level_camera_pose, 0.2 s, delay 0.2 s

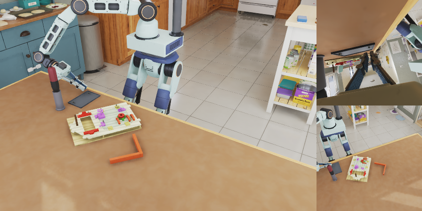R -413 729 1321, 82 46 -35, 39 0 92, 9. Base. Camera 773, 0 54 84, 100 0 0
R397682580582546465539500592009 B500500500

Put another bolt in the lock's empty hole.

R398684580581546463542500591010
